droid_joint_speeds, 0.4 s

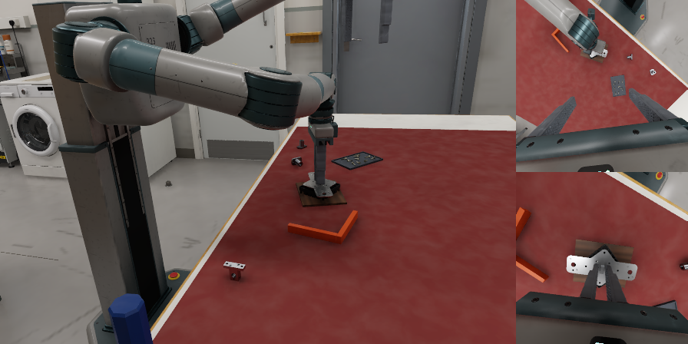R joints 79 10 -95 96 -102 85 70, 540 51 49, -1 0 -100, -30 95 0, 17. L joints 116 31 -95 84 111 -101 98, 642 190 412, 0 0 -100, -71 71 0, 128. Torso joints 681. Base. Camera 672 -957 488, -28 88 -38, 96 27 -6

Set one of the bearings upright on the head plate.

[0.01, 0.00, 0.01, 0.00, 0.01, 0.01, 0.00, 0.86, -0.01, 0.02, 0.00, 0.04, -0.01, 0.01, -0.03, 0.31, 0.000, 0.000, 0.000, 0.000]
